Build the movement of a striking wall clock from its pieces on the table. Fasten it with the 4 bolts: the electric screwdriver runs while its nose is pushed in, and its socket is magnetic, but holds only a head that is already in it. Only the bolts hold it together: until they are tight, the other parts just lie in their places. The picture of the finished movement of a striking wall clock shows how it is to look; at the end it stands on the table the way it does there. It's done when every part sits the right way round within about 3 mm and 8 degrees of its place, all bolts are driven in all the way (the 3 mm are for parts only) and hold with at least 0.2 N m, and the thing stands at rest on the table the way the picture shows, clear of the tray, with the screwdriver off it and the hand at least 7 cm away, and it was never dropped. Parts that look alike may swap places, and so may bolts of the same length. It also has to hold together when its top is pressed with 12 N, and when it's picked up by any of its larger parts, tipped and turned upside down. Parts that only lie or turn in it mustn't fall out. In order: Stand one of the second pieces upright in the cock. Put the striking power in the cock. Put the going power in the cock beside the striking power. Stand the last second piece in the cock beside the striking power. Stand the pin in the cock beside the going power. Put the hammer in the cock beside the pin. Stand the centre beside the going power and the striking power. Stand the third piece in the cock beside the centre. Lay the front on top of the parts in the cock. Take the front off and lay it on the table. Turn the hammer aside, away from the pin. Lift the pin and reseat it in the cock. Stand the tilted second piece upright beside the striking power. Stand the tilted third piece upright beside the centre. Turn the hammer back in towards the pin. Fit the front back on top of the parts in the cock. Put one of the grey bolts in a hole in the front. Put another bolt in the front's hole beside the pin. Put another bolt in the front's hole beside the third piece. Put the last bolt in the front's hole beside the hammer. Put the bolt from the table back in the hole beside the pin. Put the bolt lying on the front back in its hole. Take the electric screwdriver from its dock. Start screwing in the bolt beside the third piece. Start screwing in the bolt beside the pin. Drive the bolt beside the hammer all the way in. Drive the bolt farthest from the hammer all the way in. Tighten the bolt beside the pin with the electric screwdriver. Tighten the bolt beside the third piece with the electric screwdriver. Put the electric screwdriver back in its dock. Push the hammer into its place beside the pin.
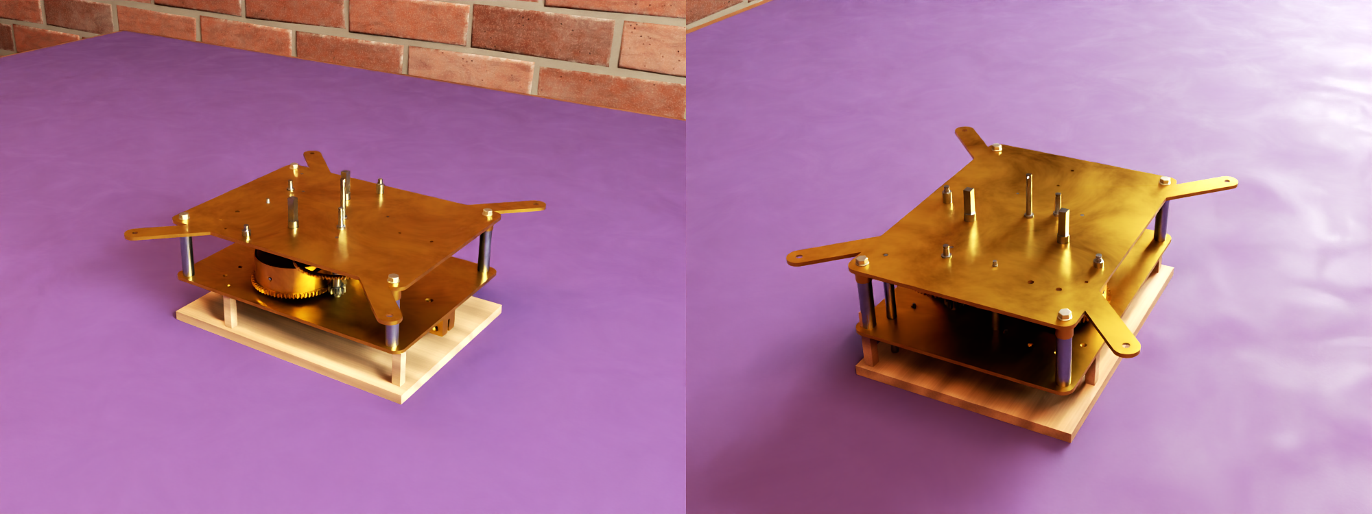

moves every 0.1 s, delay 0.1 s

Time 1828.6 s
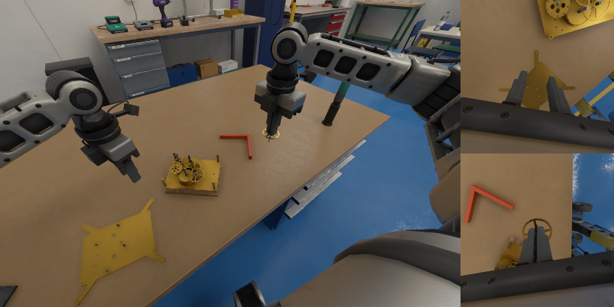C545 R529575345501600502566501425002e593532314 L440587317501600499585499448033e396544257 E475545

L542509530500489499497
L541509529501489500507
L541509529501489500500
L538509527500490499500
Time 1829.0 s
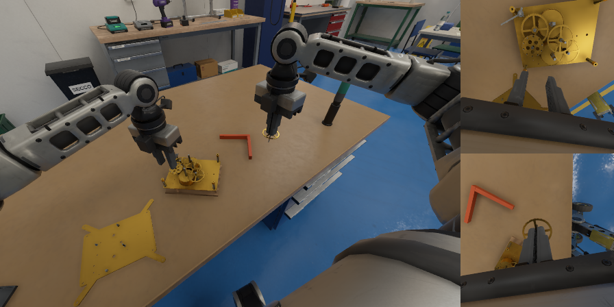C545 R529575345501600502566501425002e593532314 L458591330502600499593498463030e414546270 E475545

L532508525500492499500
L521505517501495500500
L508502507
L500500502
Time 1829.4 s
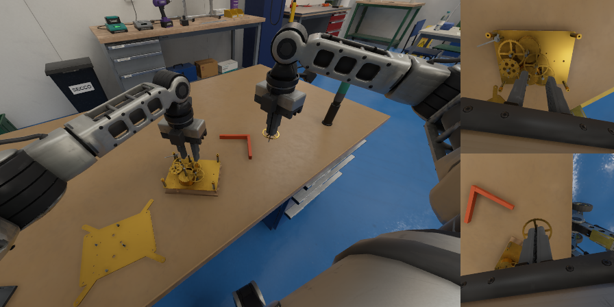C545 R529575345501600502566501425002e593532314 L470594339502600499596497473030e431545277 E475545

hold
hold
hold
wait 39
L500503501500500500483
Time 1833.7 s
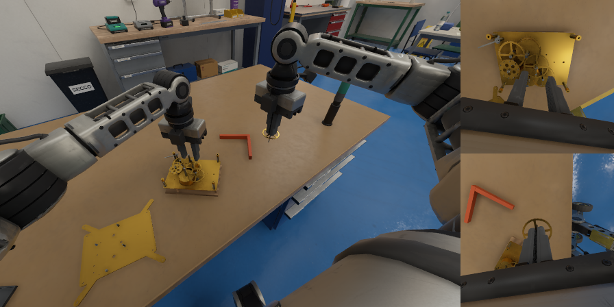C545 R529575345501600502566501424002e593532314 L470594339503600500596497473030e432545277 E475545

L500508502500501499500
L499513501500501499495e499503499
L499516500
L500517500
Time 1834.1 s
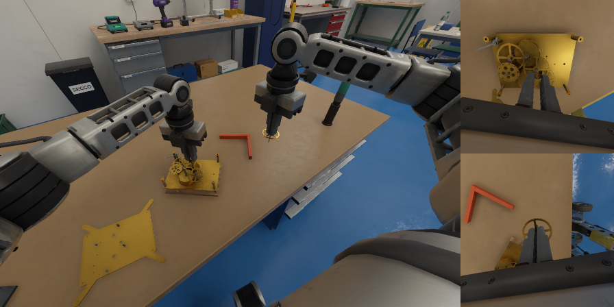C545 R529575345501600502566501424002e593532314 L470597339503600500596497472011e432546277 E475545

L501518500
L500515500
L500508500
hold
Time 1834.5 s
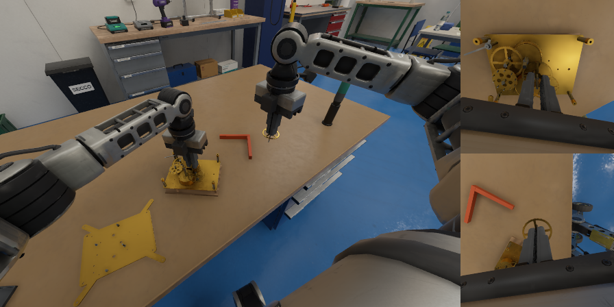C545 R529575345501600502566501424002e593532314 L470605339503600499596497472011e433549277 E475545

hold
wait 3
L500502500
L500504500
hold
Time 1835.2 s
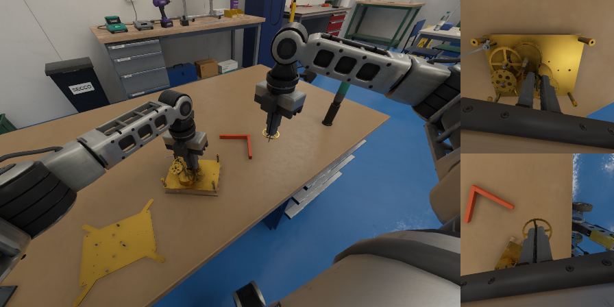C545 R529575345501600502566501424002e593532314 L470605339503600500596497472011e433549277 E475545

L500501500
hold
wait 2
L500500500500500500497
hold
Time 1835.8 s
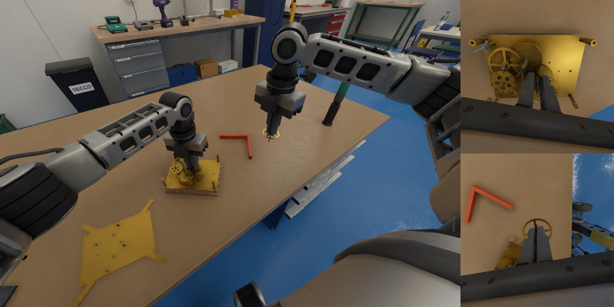C545 R529575345501600502566501424002e593532314 L470606339503600500596497472011e433550277 E475545

L500500500500500500497
hold
hold
hold
hold
L500500500500500500506
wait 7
L500500500500500500490
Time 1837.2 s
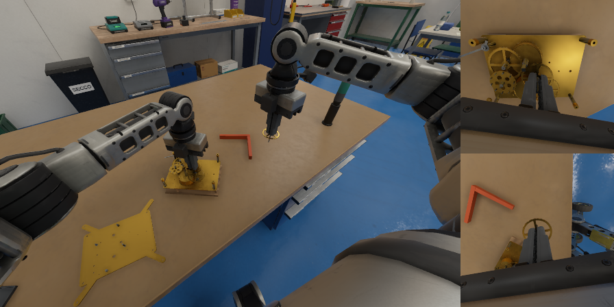C545 R529575345501600502566501424002e593532314 L470606339503600500596497472006e433550277 E475545

hold
hold
hold
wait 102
L500500500500499500500
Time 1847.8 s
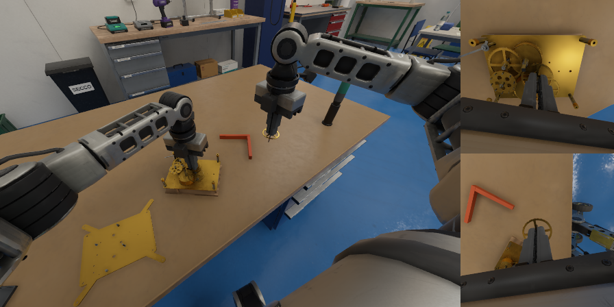C545 R529575345501600502566501424002e593532314 L470606339503600500596497472005e433550277 E475545

L500500500500498501500
L500500500501498502500
L500500500501498502500
L500500500500498501500
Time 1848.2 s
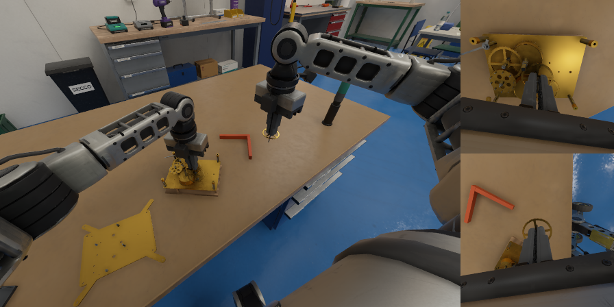C545 R529575345501600502566501424002e593532314 L470606339502600501597499475005e433550277 E475545

L500499500500498501500
L500499500500499501500
L500500500
hold
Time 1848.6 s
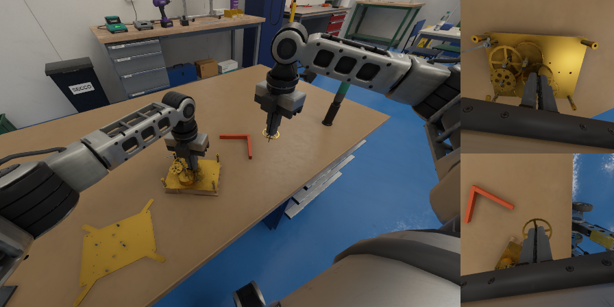C545 R529575345501600502566501424002e593532314 L470606339500600500597500477005e434549277 E475545

hold
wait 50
L501500500
hold
hold
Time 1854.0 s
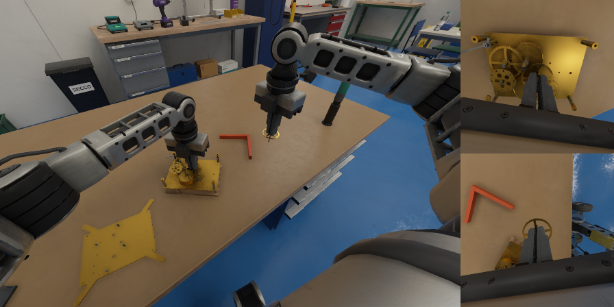C545 R529575345501600502566501424002e593532314 L470606339500600500597500477005e434549277 E475545

hold
L501500500
hold
hold
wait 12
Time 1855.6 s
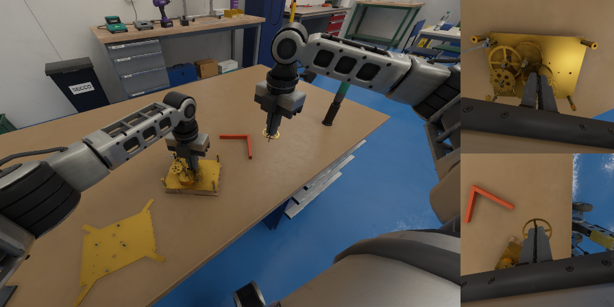C545 R529575345501600502566501424002e593532314 L471606339500600500597500477005e434549277 E475545

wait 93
L500500499
hold
L499500499
hold
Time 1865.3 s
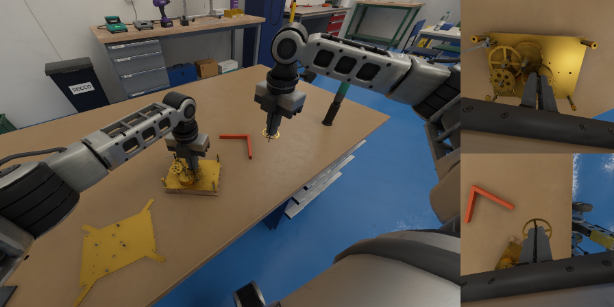C545 R529575345501600502566501424002e593532314 L470606339500600501597500477005e434549277 E475545

hold
L500500500
hold
hold
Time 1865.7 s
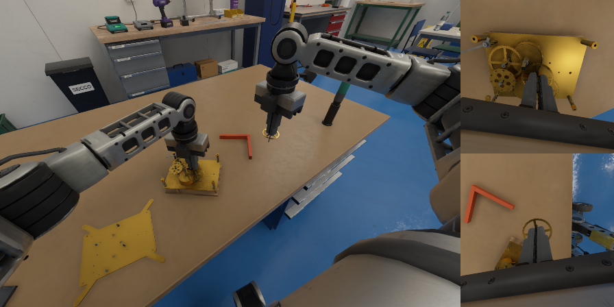C545 R529575345501600502566501424002e593532314 L470606339500600501597500477005e434550277 E475545

hold
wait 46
L500500500500501500514
L500500500500501500510
hold
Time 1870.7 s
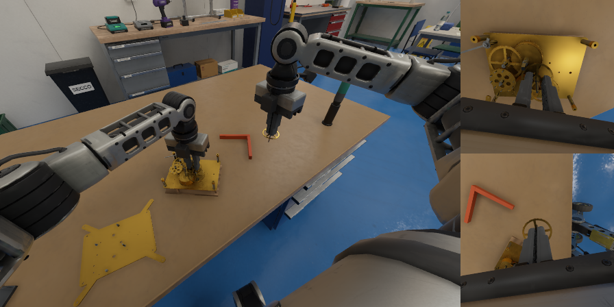C545 R529575345501600502566501424002e593532314 L470606339500600501597500476019e434549277 E475545

hold
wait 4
L500498500
L500491500
L500484500
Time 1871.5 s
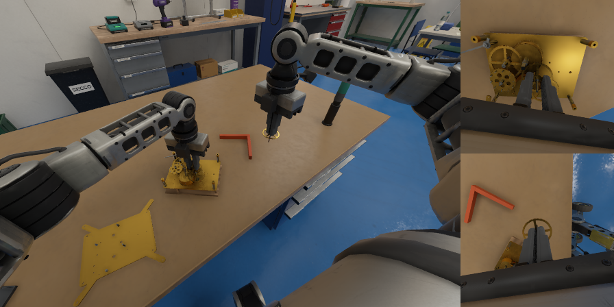C545 R529575345501600502566501424002e593532314 L470606339500600500597500476015e434549277 E475545

L500479501
L499477501
L498474501
L498475501
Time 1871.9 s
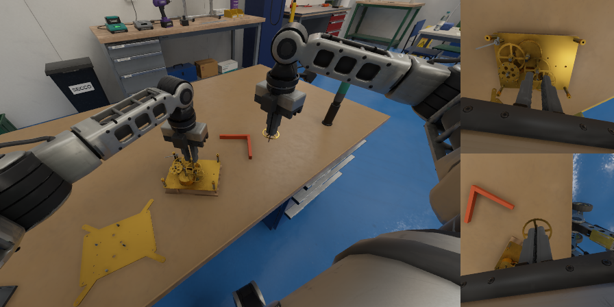C545 R529575345501600502566501424002e593532314 L470596340500600501597500476015e433546278 E475545

L499484501
hold
hold
hold
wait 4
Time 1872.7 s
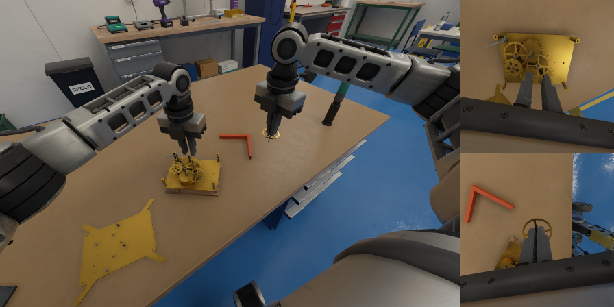C545 R529575345501600502566501424002e593532314 L470591340500600501597500476015e432542278 E475545

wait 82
R492503499500497500500 L493499495
R477508499500491500500 L481496486e473500492
R464513499500486500500 L469494478
R458517498500484500500 L462492472
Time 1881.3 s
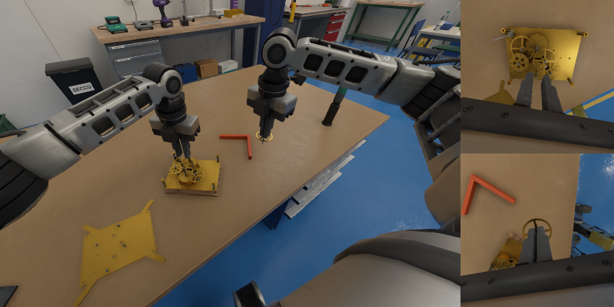C545 R523578345501600502572500431002e590534316 L464590336500600501597500476015e427543276 E475545

R457519498500483500500 L459492469
R456518498500482501500 L457491468
R455517498500482501500 L457492468
R456516499500482500500 L457492469e462497469
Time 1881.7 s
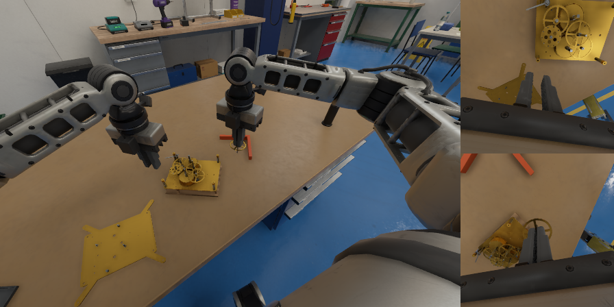C545 R504586344501600501588500452002e575538323 L446586323500600501597500476015e407545266 E475545

R458516499500482501500 L456492469e463489467
R459515500500482501500 L457491468e465485465
R462514500500484501500e464503504 L458491467499500500500
R465511499500486501500 L458491468
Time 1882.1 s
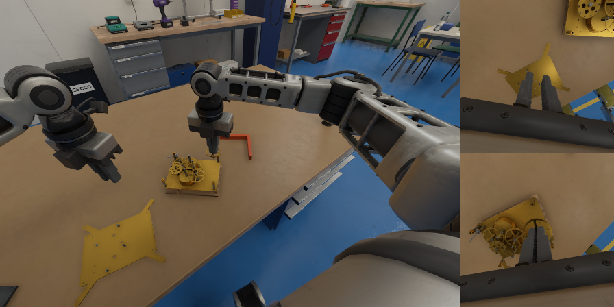C545 R485593344500600501597500478002e558541327 L427582309500600501597500476015e390541251 E475545

R475507499501490500500 L458492468
R489503499501495500500 L458495469
L458496469
L457495468
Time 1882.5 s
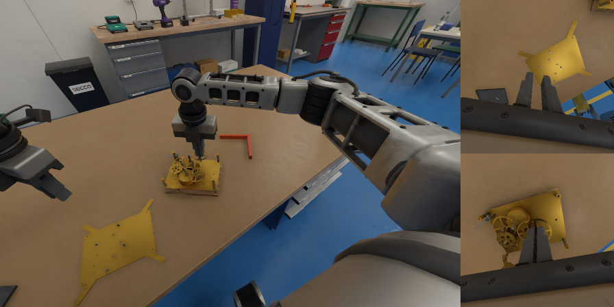C545 R477595343499600502599501490002e547541327 L409579295500600501597500476015e380539233 E475545

L460494470
L466494476499500501500
L477495484
L490498493
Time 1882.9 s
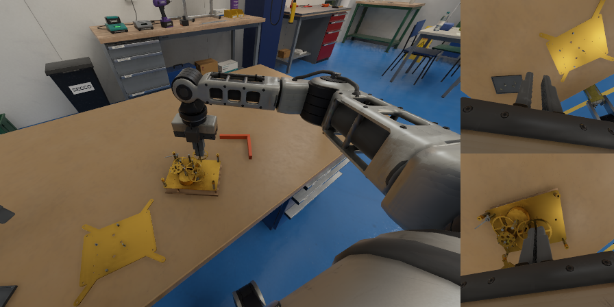C545 R477595343499600502599501490002e548541327 L393576283500600500597500476015e375537216 E475545

hold
hold
hold
hold
hold
